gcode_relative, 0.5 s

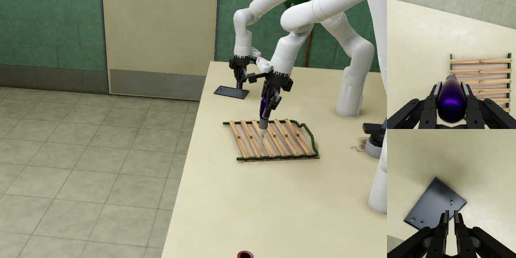R 538 -413 63, 1 0 -100, -42 91 0, 10. L 445 130 208, 22 4 -98, 22 -97 1, 36. Camera 543 1535 884, 9 -87 -48, -99 -12 3

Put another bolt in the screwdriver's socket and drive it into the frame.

T1 G91 G1 X-0.4 Y-0.8 Z-12.4 A0.0 B0.1 C0.1 S9.8
T2 G91 G1 X0.0 Y0.0 Z0.0 A0.0 B0.0 C0.0 S0.0
